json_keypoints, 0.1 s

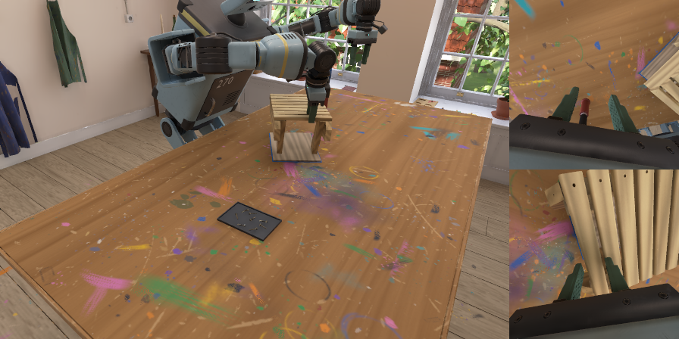R 532 -107 178, -15 23 -96, -57 78 27, 38. L 520 320 282, 0 -1 -100, -49 -87 0, 52. Base. Camera 974 -1061 563, -50 71 -50, 81 58 2
{"right": {"points": [550.0, -134.0, 293.8, 548.2, -129.3, 170.5, 515.4, -84.2, 186.3]}, "left": {"points": [519.7, 320.9, 402.5, 502.4, 288.7, 282.6, 537.9, 351.3, 282.3]}, "base": [0.0, 0.0, 0.000]}

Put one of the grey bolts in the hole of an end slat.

{"right": {"points": [551.4, -134.2, 298.8, 549.6, -129.6, 175.5, 516.8, -84.5, 191.3]}, "base": [-0.1, -0.2, 0.000]}
